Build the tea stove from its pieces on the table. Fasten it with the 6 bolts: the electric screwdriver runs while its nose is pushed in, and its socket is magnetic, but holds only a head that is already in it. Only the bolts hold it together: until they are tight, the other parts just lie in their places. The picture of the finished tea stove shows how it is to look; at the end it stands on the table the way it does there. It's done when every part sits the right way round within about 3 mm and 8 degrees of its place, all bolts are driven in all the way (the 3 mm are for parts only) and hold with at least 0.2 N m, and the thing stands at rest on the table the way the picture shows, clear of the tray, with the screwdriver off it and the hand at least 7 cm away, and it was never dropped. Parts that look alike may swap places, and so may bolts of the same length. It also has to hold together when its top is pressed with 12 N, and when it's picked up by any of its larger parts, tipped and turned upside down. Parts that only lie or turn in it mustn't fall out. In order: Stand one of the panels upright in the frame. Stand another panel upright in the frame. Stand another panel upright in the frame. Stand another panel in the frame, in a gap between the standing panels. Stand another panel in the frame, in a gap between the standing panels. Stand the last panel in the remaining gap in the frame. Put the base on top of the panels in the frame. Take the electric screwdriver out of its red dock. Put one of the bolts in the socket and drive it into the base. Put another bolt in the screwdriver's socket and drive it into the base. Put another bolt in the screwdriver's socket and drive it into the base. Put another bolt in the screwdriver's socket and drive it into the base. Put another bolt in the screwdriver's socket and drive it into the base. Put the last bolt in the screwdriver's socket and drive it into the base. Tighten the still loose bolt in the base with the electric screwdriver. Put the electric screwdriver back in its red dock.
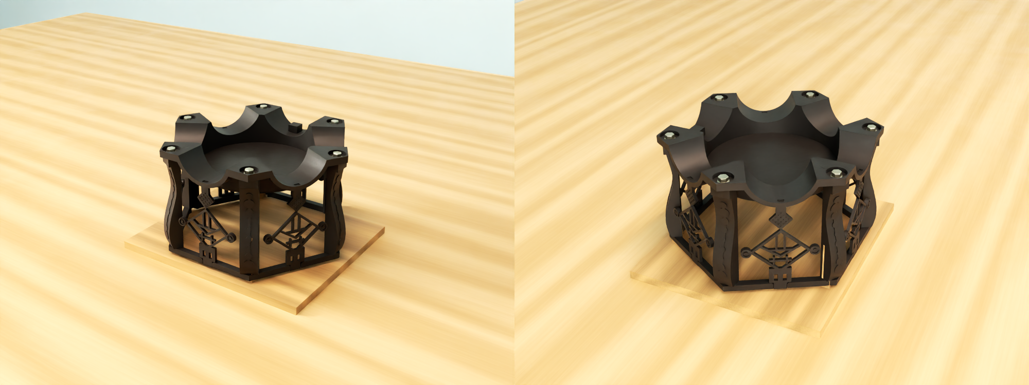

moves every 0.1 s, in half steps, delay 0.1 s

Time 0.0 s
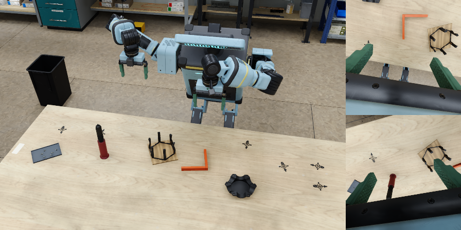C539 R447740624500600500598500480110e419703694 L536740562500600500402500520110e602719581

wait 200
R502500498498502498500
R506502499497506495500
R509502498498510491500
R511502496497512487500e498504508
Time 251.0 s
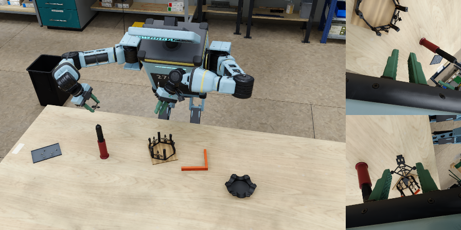C539 R397777610547586520535461585047e353746674 L475775595454585475425448459020e576731590

R602498478491470474500e519510449
R603498476489470475500
R606496473489470475500
R606496473491470474500
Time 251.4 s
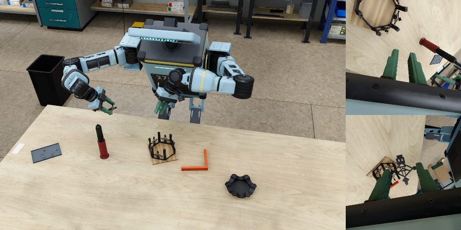C539 R420776605557578526506464593047e358749661 L475775595454585475425448459020e575731590

R601496474491470474500
R599502473489472473500e545520440
R597512475487474473500
R597522475483476472500
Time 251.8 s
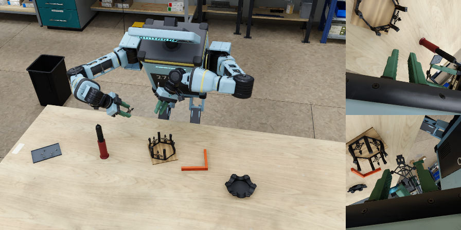C539 R442776598565568535478473594047e367753646 L475775595454585475425448459020e575731590

R597528475484478470500
R591530476484480470500e554538458
R582530478485482474500
R560524486488486481500
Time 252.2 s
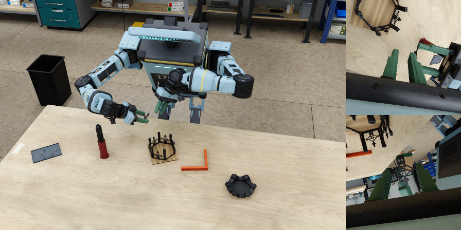C539 R463782593572557539458492590047e379762635 L475775595454585475425448459020e575731590

R538516494493490486500
R519508498
hold
R500500500500500500500
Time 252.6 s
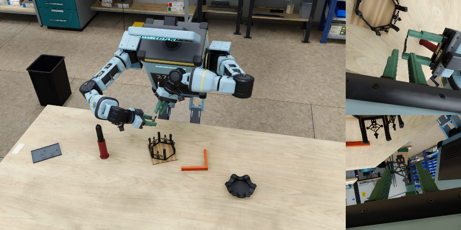C539 R470785591574553541452500588047e385767631 L475775595454585475425448459020e575731590

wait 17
L500502500
L498504498
L497510495
L493514494
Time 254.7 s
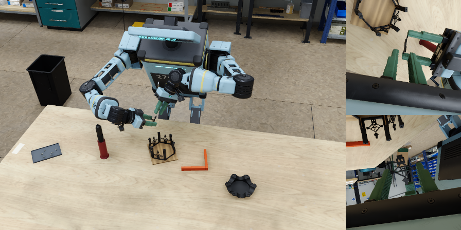C539 R470785591574553541452500588047e385767631 L475776595454585475425448459020e575731590

L489518494502498500500
L487520491
L488522489502498500500
L489520492
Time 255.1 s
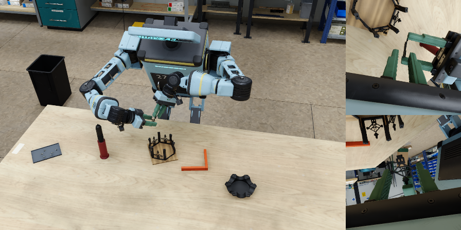C539 R470785591574553541452500588047e385767631 L473780593454585476426448458020e574733589

L493514494
L496508497
L498506498
hold
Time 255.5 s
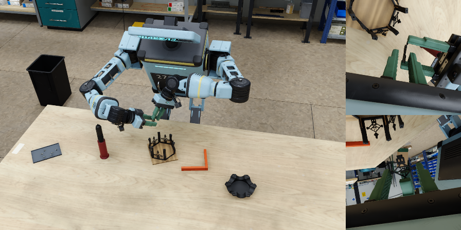C539 R470785591574553541452500588047e385767631 L472783592454585476426448457020e572736588

hold
L500500500500498500480
hold
L500500500500500500500
